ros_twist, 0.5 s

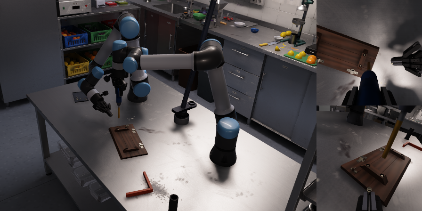R 402 -245 831, -17 90 -41, 91 30 28, 2. L 393 -139 1031, 1 -1 -100, 3 -100 1, 32. Camera 1267 1269 1892, -56 -67 -50, -79 62 5

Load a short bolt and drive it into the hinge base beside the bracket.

right_twist: {linear: {x: -0.011, y: 0.147, z: -0.007}, angular: {x: 0.19, y: 0.58, z: -0.19}}
right_gripper: {position: 0.000}
left_twist: {linear: {x: 0.000, y: 0.000, z: 0.000}, angular: {x: 0.00, y: 0.00, z: 0.00}}
left_gripper: {position: 0.023}
